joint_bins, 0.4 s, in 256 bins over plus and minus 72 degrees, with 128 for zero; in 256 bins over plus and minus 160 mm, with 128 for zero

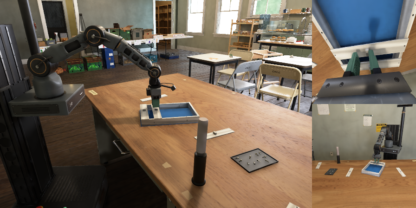R joints 0 58 71 1 51 -6, 629 4 76, 1 1 -100, 10 -100 -1, 26. Torso joints 510. Base. Camera 612 -1064 514, 2 93 -38, 100 -3 -2

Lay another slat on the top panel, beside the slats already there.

114 123 131 130 124 129 97 128 128 128 128
